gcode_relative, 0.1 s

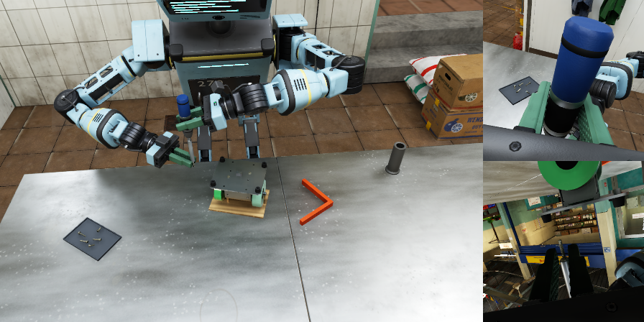R 507 -121 160, 50 86 -13, -86 51 2, 12. L 512 -127 311, 3 -97 -26, -100 -3 0, 31. Base. Camera 1383 -8 948, -74 3 -67, 7 100 -3

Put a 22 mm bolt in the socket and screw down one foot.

T1 G91 G1 X0.0 Y0.0 Z0.0 A0.0 B0.0 C0.0 S8.7
T2 G91 G1 X0.0 Y0.0 Z0.0 A0.0 B0.0 C0.0 S0.4
